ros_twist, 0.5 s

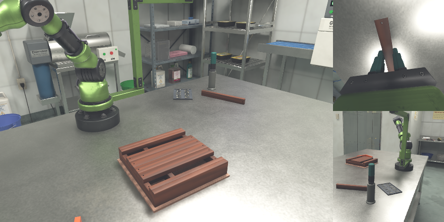R 81 -437 63, 0 0 -100, 98 20 0, 26. Camera 847 -312 432, -72 56 -41, 62 78 -2

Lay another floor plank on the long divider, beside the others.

twist: {linear: {x: 0.156, y: 0.149, z: 0.023}, angular: {x: 0.01, y: -0.01, z: 1.08}}
gripper: {position: 0.000}
